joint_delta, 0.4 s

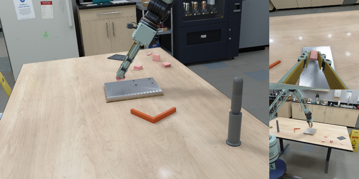R joints 99 36 114 80 24 72, 35 -833 111, 34 -46 -82, -88 -46 -11, 32. Torso joints 5. Base. Camera 1176 -189 550, -82 -42 -38, -43 90 -6

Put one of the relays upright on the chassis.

R480522550814550122491 B500500500
